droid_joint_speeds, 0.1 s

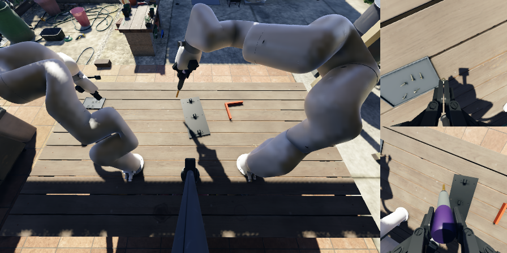R joints 38 -2 3 109 10 59 14, 441 33 319, 10 27 -96, 39 -89 -21, 34. L joints -34 30 -3 99 7 64 -63, 494 626 80, -13 -20 -97, -38 -90 24, 2. Camera -97 0 788, 46 0 -89, 0 -100 0

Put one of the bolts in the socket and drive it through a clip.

[0.01, 0.02, 0.01, -0.01, -0.01, -0.01, 0.02, 1.00, -0.03, -0.15, 0.32, 0.26, 0.22, 0.21, -0.67, 1.00]
